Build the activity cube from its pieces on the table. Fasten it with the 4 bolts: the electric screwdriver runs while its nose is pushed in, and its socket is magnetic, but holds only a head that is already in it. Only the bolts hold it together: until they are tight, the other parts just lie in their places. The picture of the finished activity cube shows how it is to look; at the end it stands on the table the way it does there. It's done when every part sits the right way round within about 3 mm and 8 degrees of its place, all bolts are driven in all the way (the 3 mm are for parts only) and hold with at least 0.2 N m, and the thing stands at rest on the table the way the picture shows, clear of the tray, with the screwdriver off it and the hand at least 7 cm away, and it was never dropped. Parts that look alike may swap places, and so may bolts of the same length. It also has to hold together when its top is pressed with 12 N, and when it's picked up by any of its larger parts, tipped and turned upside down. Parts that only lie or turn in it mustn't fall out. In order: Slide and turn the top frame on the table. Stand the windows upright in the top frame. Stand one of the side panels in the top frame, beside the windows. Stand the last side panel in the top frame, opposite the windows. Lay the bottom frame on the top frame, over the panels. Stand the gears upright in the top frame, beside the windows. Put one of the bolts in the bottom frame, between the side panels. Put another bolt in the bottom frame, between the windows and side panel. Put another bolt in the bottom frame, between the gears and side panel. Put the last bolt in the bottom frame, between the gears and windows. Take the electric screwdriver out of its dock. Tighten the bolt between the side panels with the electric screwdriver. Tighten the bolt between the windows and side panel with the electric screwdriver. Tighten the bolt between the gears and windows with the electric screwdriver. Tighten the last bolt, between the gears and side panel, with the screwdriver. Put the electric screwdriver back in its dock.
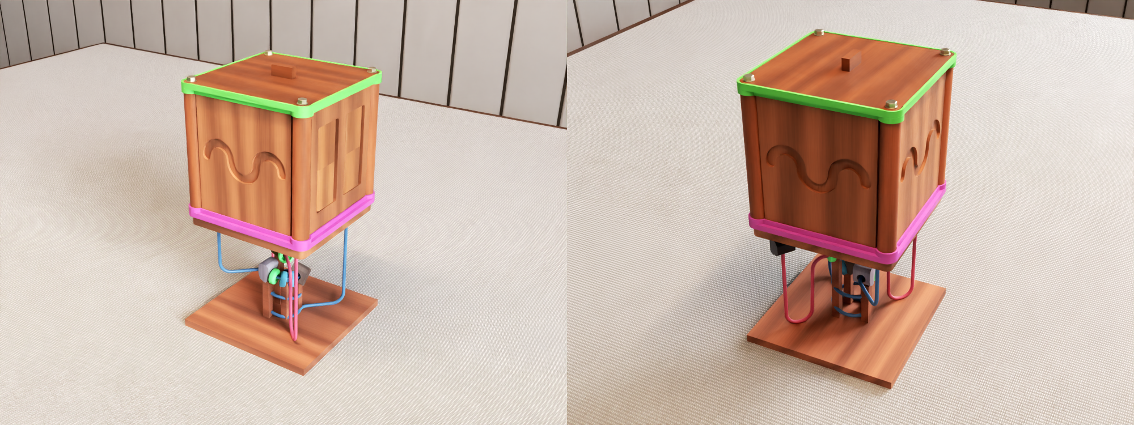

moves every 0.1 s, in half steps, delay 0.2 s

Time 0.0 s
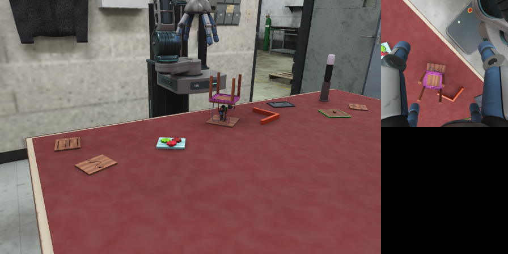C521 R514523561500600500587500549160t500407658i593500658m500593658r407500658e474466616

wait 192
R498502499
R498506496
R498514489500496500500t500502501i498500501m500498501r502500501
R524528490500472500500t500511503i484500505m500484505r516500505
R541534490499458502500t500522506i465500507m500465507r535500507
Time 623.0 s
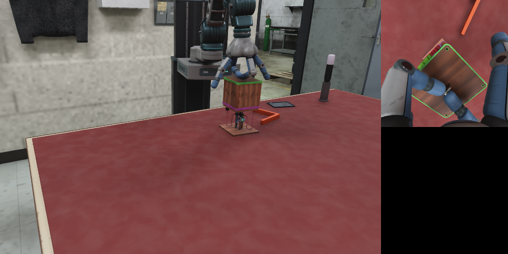C521 R554557515507600501538498408004t500489627i611500648m500511627r389500648e539466581

hold
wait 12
Rm500499500
hold
hold
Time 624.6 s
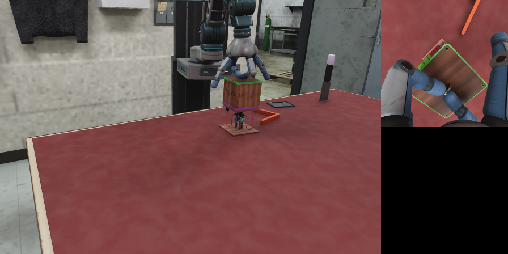C521 R554557515507600501538498408004t500489627i611500648m500511627r389500648e539466581

hold
Ri501500500r499500500
Rr498500499
Ri502500499r498500499
Ri502500498r498500498
Ri503500498r497500498
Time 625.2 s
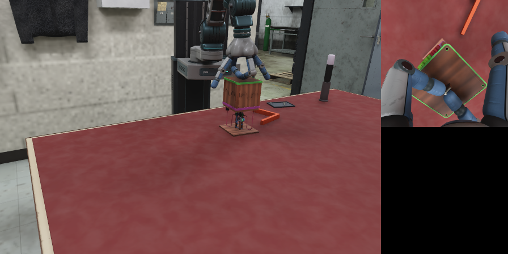C521 R554557515507600501538498408004t500489627i613500647m500512627r387500647e539466581

Ri503500498
Rr498500498
Ri502500499r499500499
Ri502500498r499500499
Ri502500498
Ri503500497r499500499
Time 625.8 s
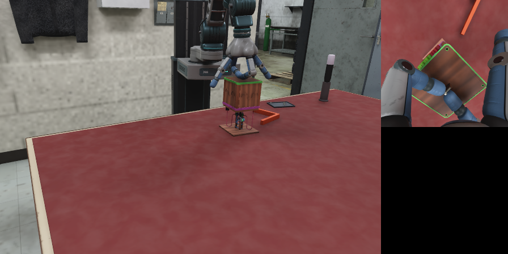C521 R554557515507600501538498408004t500489627i618500644m500512627r384500644e539466581

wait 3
Rr499500500
hold
hold
Rr499500499
Rr498500498
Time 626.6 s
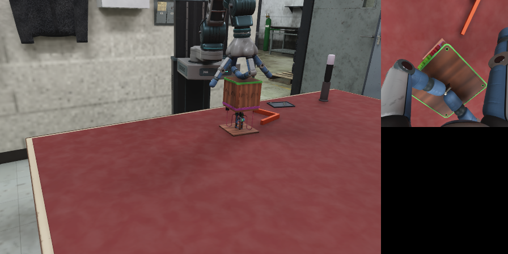C521 R554557515507600501538498408004t500489627i620500642m500512627r382500643e539466581

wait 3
Rm500499499
R500496500
R500494500
R500490500
R498486499500498500500
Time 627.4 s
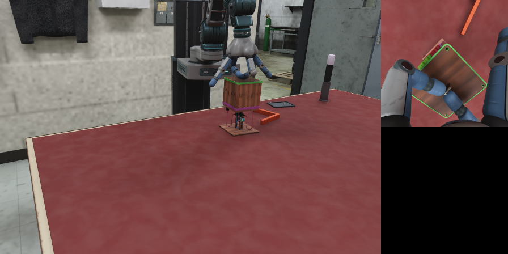C521 R554557515507600501538498408004t500489627i620500642m500512627r380500642e539466581

R493486500498490499500
R488490499498482496500
R482494497496476492500
R479498495494470491500
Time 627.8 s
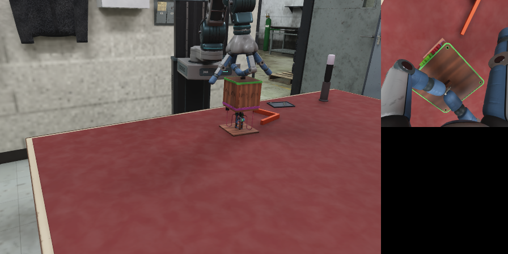C521 R553554515508600500541497409004t500489627i620500642m500512627r380500642e538465582

R478500497494468491500
R479500495494466491500
R479500495493466493500
R480500493491468491500
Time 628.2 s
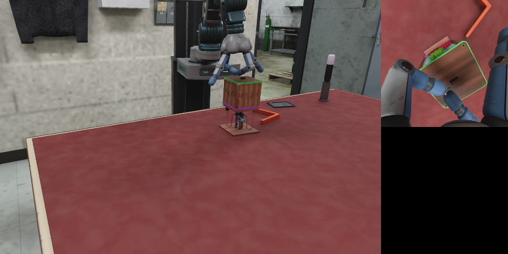C521 R550553514513599499559491419004t500489627i620500641m500512627r380500642e533465582

R485500494491468491500
R485500494491466491500
R486500492491466491500t500500501
R486500492490468493500
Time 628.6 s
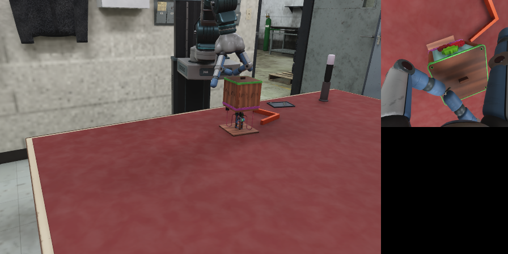C521 R546553513519598497574484435004t500489627i620500641m500512627r380500642e527465582

R487500494490468493500
R490500493489468492500t500500499
R490500490489468492500
R491500491489468492500i501500499r499500499
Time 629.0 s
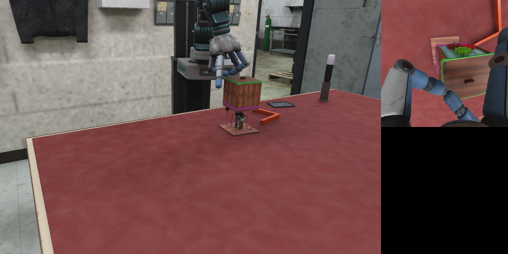C521 R543553512525597496587476457004t500488628i620500641m500511627r380500642e522466580

R493502493489468492500
R494502491486470492500t500501500i499500500m500498499
R495500489486470492500t500501499i498500501r501500501
R497500490486468492500i496500503r502500502
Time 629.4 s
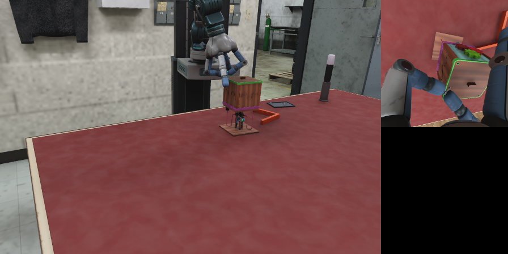C521 R541554510532595494593467485004t500488627i621500641m500511627r379500641e518468578

R499500492485468494500i495500504
R499500492485470494500t500501500m500499499
R501500491485470494500i498500502
R501502491483470493500i501500500r499500499
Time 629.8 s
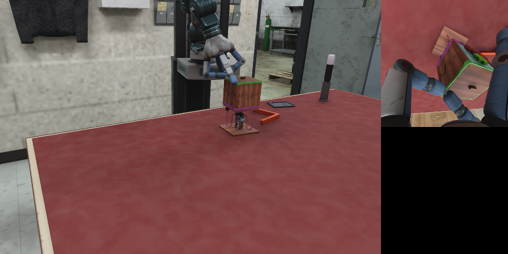C521 R541554508537592493593463507003t500488627i618500643m500511627r381500642e514469577

R501502491483470493500i502500498
R504500491483470493500i502500498m500500499r498500498
R507500490483472493500i504500497
R507500490482472495500i504500496m500499500r498500498
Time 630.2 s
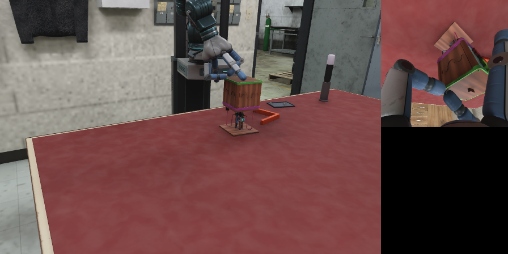C521 R541554506544589491585462536003t500489628i617500645m500511627r381500642e511472575

R507500493482472495500
R510500492482470495500m500499500
R510502492480472493500
R510502492479472495500
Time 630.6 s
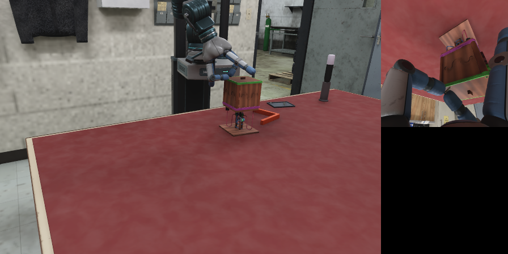C521 R543554504550586489573465558004t500489628i621500641m500511627r379500641e508474573

R512500494479472495500i501500499
R515500493479472495500r499500499
R517502493479474495500
R517500493477474494500
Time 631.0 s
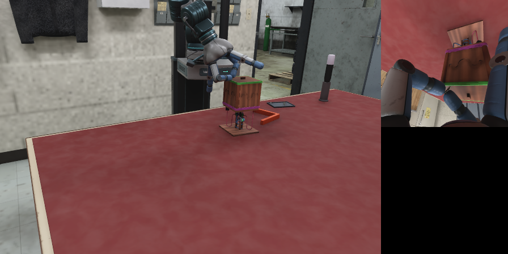C521 R546554502555583488557473577004t500489628i621500641m500511627r379500641e507476572

R518500495477474494500
R518502495479474495500
R518500495479476495500
R518500495481478496500
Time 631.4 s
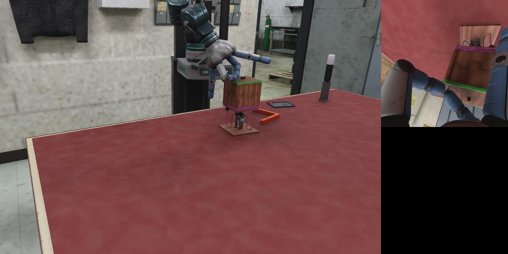C521 R549554500560578486539485591004t500489628i622500640m500511627r378500640e506478570

R514500498485484497500
R510500500490492498500
R504500501496496499500i501500499
hold
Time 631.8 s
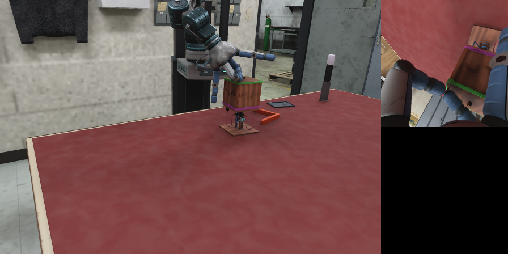C521 R553554500564575486525497597004t500489628i622500640m500511627r378500640e506480569

hold
hold
Re492500501
hold
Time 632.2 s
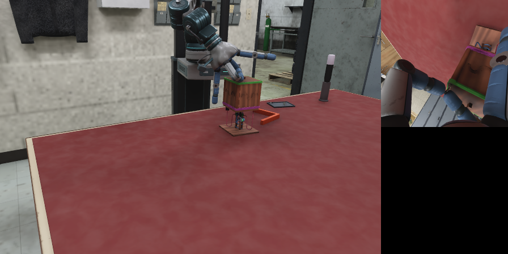C521 R554554499565575486522500598004t500489628i623500639m500511627r378500640e506480569

hold
hold
hold
hold
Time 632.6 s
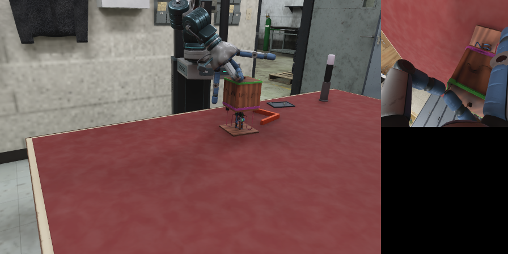C521 R554554500565575486522500598004t500489628i623500639m500511627r378500640e505480569

hold
hold
hold
hold
hold
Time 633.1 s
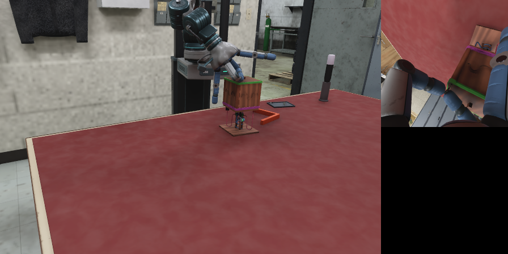C521 R554554500565575486522500598004t500489628i623500639m500511627r378500640e505480569

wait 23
R500502500500500497500
R502502501499500494500
hold
R502504501
hold
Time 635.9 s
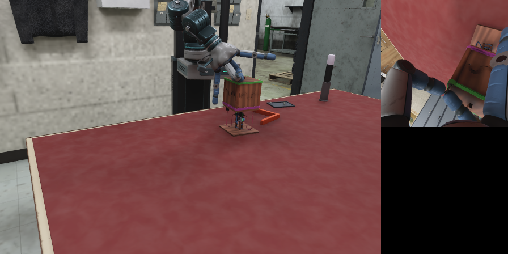C521 R554554499566574485522500598004t500489628i623500639m500511627r378500640e504480569

R503504500
hold
R502500501
R502500501
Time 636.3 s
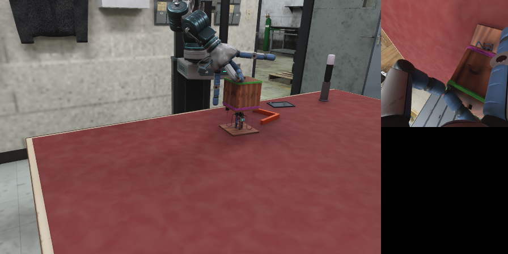C521 R554555500567573485522499598004t500489628i623500639m500511627r378500640e504481568

R502502501
hold
hold
hold
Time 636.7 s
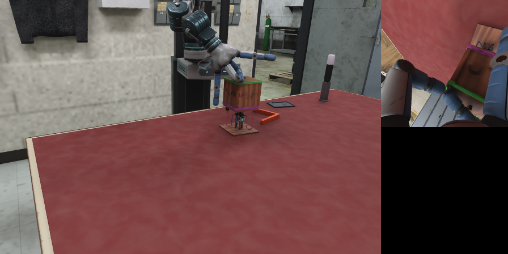C521 R554555500567573485522500598004t500489628i623500639m500511627r378500640e505481568

hold
hold
hold
hold
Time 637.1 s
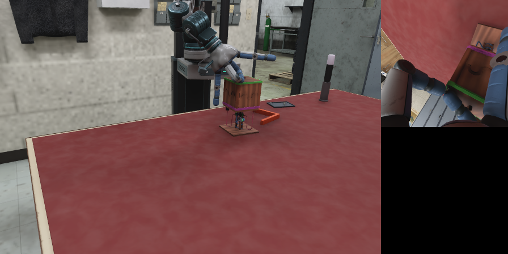C521 R555555500567573485522499598003t500489627i623500639m500511627r378500640e505481568

hold
hold
hold
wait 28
R500500500498500499500
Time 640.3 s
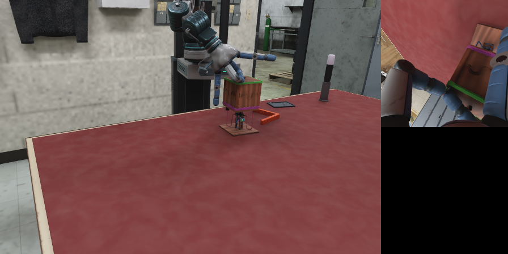C521 R555555500567573485522499598003t500489627i623500639m500511627r378500640e505481568

R500500500497500493500
R500498500498500489500
R498498499498500486500
R498498499496500485500
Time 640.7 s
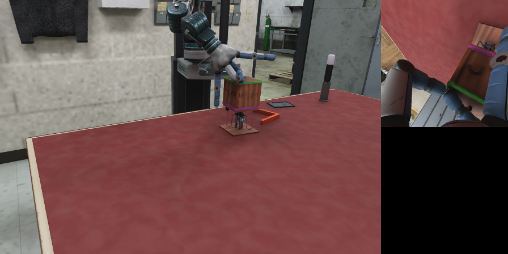C521 R555555500568572485522500598003t500489627i623500639m500511627r378500640e504481568

R499498502497500483500
R499500502499500484500
R497500500498500486500
R500498500496500485500
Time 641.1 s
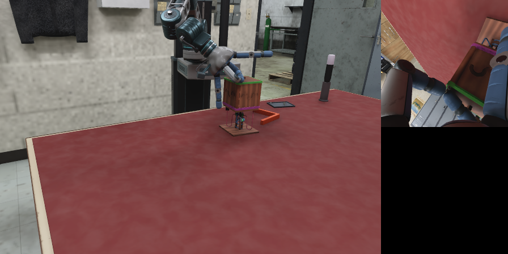C521 R555554500576562483522500598003t500489627i623500639m500511627r378500640e500484567

R500498500496500485500
R500498500496500485500t500499500
R497498500498500486500
R497498500499500484500
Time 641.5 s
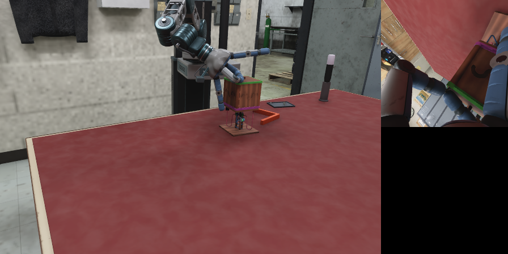C521 R555554500582554482522500598002t500489627i623500639m500511627r378500640e497487566

R498498499497500483500
R500500500498500486500i501500499m500501500r498500498
hold
R500500500500500503500i501500499
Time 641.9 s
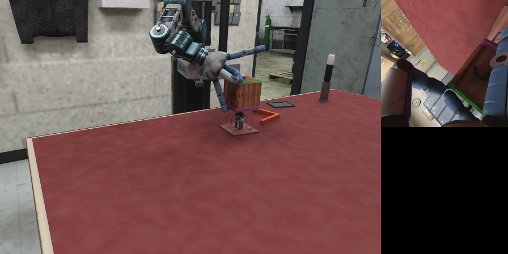C521 R555553499588544481522499598003t500488627i623500639m500511627r378500640e494492564

hold
hold
hold
hold
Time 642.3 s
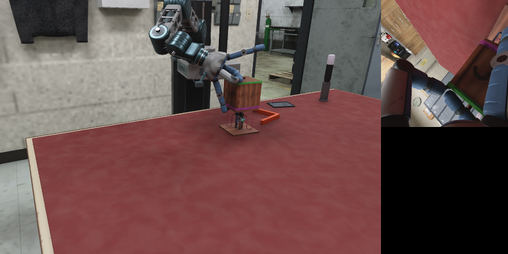C521 R554553500588544481522499598004t500488627i624500639m500512627r376500638e494493564

Rt500496500m500504500
hold
hold
hold
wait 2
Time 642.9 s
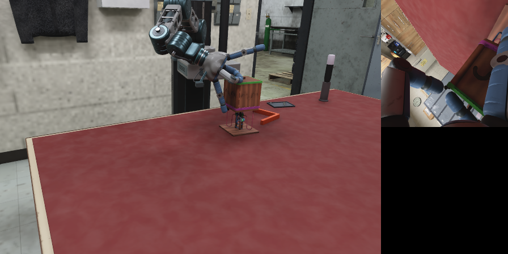C521 R555553500588544481522499598012t500484627i624500639m500515627r376500638e494493564

hold
R500496500
R500494500500500503500
R500492500501500508500
R502494501502500514500
R500498500506500523500
R498498499505500531500
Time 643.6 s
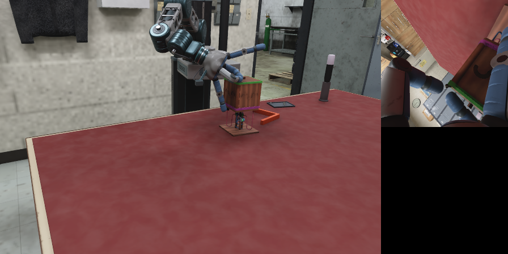C521 R554552499587546481522499598012t500484627i624500639m500515627r376500638e494491565

R498500499506500533500
R500502500506500533500
R503500500505500528500
R501500498505500521500
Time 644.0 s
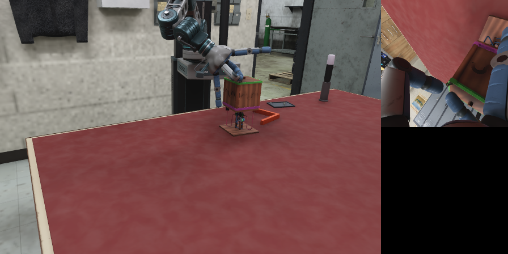C521 R554553500578561483522500598012t500484627i624500638m500516627r376500638e500484568

R498500499502500511500
hold
hold
hold
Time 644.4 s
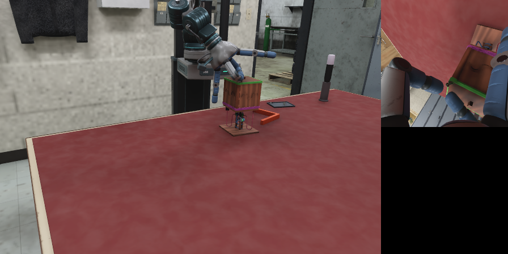C521 R554553499566574485522500598012t500484627i624500638m500516627r376500638e505480569

hold
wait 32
R502496501502500504500
R502486501503500510500
R503474502503500517500t500501499m500499499r501500501
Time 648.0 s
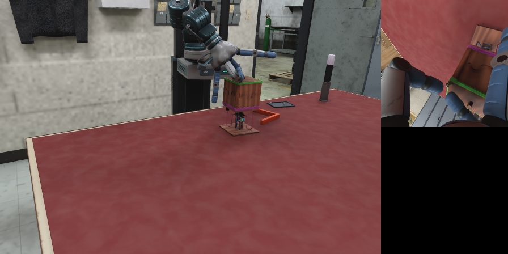C521 R554553499565574485522500598012t500484627i624500638m500516627r376500638e505480569

R507462505505500528500t500502498i498500502m500497497r505500504
R511456505508498537500t500503497i494500505m500495496r507500506
R514456508511498544500t500503498i493500506m500495497r507500506
R513466509509500546500t500499502i502500498m500502503r496500497
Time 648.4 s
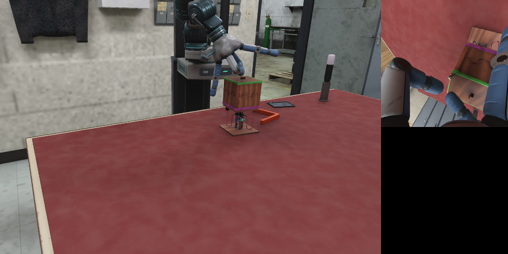C521 R554548500555582487522500597010t500485626i623500639m500515626r377500639e509476571

R510474510508500547500
R510484510509500546500m500503503
R510496507509500543500
R508504503507500535500i501500499
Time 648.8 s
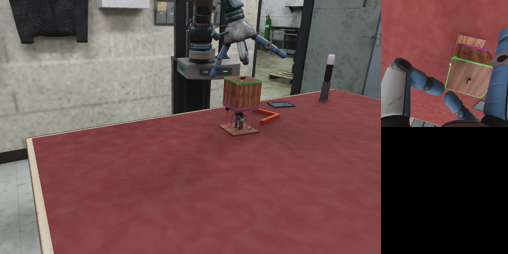C521 R555541502527596494522500598008t500486627i622500640m500513626r378500640e522474572

R505504503504500525500
R502504504502500514500
R502502504
R502500501500500503500
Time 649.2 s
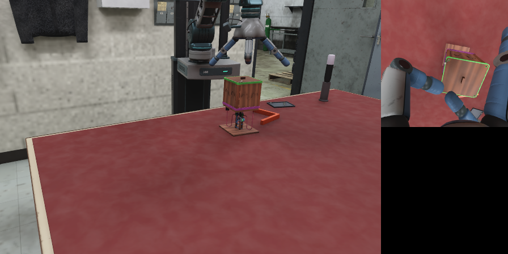C521 R556541503503600499522500598010t500485627i624500638m500514627r376500638e532476572

hold
hold
hold
hold
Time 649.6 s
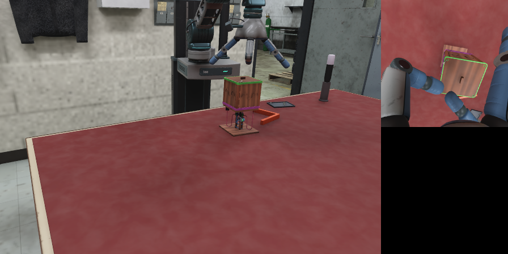C521 R557541504500600500522500598010t500485627i624500638m500514627r376500638e534477572

hold
hold
hold
hold
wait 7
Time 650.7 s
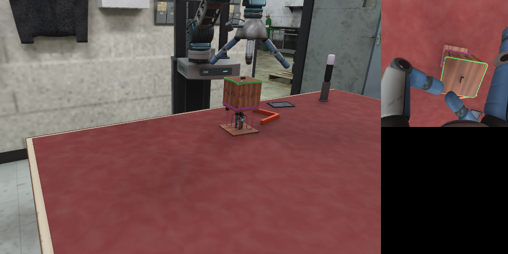C521 R557542504500600500522500598010t500485627i624500638m500514627r376500638e534477572

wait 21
R498502499
R497504498t500501500m500499500
R493510495t500501499m500498499
R489518492t500504497i496500504m500494495r503500502
R487524491499500502500t500506495i493500506m500490492r506500505
R487528491t500506495m500490492r507500506
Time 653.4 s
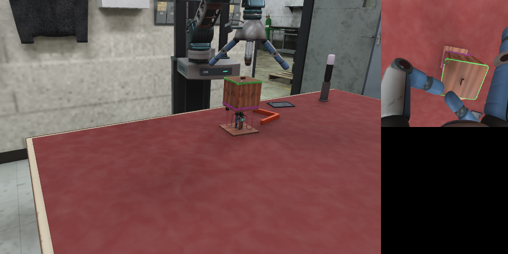C521 R556543503500600500522500598008t500486627i624500638m500513627r376500638e534477572

R490526493t500504497i493500505m500494496r507500505
R492520497t500497504i506500495m500506506r495500496
R497512498
R500504500
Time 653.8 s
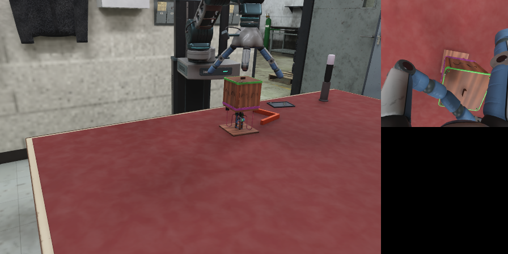C521 R553549501499600500522500598000t500491623i616500645m500506621r384500645e533479570

hold
hold
hold
Re504494501
hold
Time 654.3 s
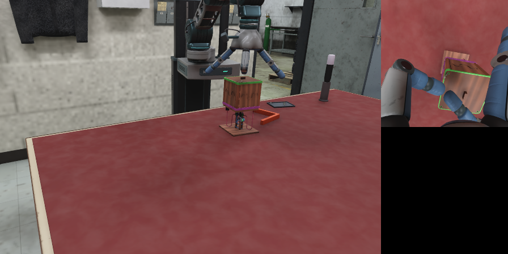C521 R553550501499600500522501598005t500488627i624500638m500512627r376500638e533479570

hold
hold
hold
hold
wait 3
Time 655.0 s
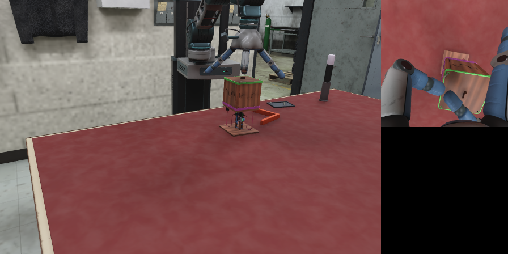C521 R553550501499600500522500598005t500488627i624500638m500512627r376500638e533478570

hold
R498504499
R494512498
R490520498
R485526497501498498500
R487526498
R488522499
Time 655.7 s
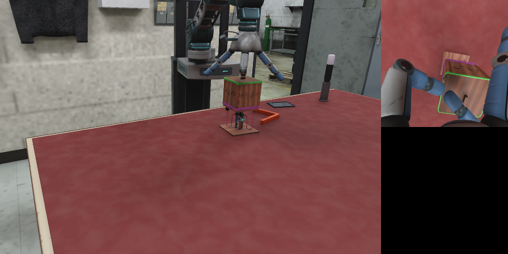C521 R552552501499600500522501598005t500488627i624500638m500512627r376500638e533479570

R496514499
R500508500498500499500
R500504500
hold
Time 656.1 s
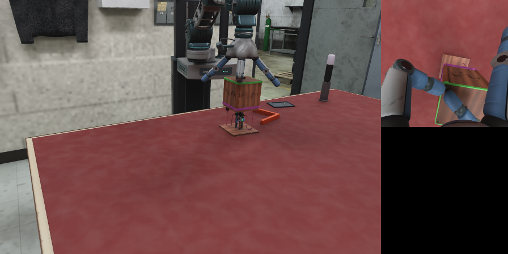C521 R550557501500600500521500598005t500488627i624500638m500512627r376500638e531480569

hold
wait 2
R500500500500502500500
R502500501500506500500
R502500504500510500500
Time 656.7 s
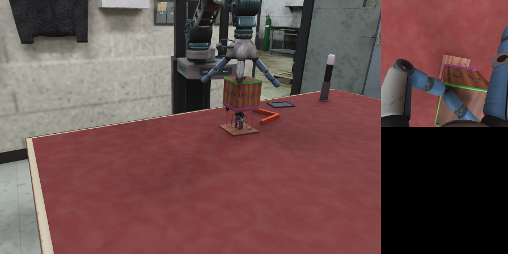C521 R550557501500600500521500598005t500488627i624500638m500512627r376500638e531480569

R504498505500516500500
R505498506500522500500
R507500507500524500500
R506500509500524500500
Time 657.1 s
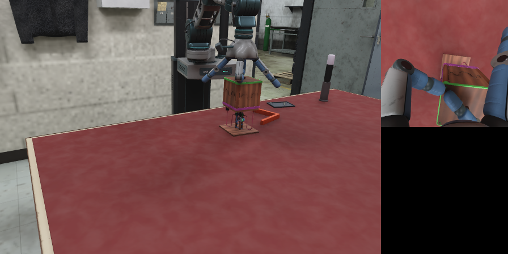C521 R550557501500600500527500596005t500488627i624500638m500512627r376500638e531479570

R506500509500524500500
R505500506500522500500
R505500503500518500500
R500500503500512500500
